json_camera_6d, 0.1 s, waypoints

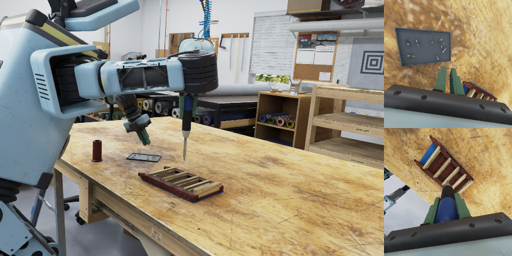R -16 -52 1142, -7 98 19, 97 2 23, 32. L -206 64 1461, 38 88 28, 88 -25 -41, 10. Base. Camera 447, 6 -98 -19
{"right": {"position": [-0.016, -0.052, 1.142], "rotation": [-0.222, -0.203, 0.954, 0.973, 0.021, 0.231], "gripper": 0.032}, "left": {"position": [-0.206, 0.064, 1.461], "rotation": [0.294, -0.407, 0.865, 0.876, -0.247, -0.414], "gripper": 0.010}, "base": [0.000, 0.000, 0.000]}

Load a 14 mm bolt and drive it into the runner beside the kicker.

{"right": {"position": [0.004, -0.026, 1.093], "rotation": [-0.222, -0.202, 0.954, 0.973, 0.021, 0.231], "gripper": 0.000}, "left": {"position": [-0.223, 0.072, 1.481], "rotation": [0.080, -0.246, 0.966, 0.991, -0.087, -0.104], "gripper": 0.010}, "base": [0.000, 0.000, 0.000]}
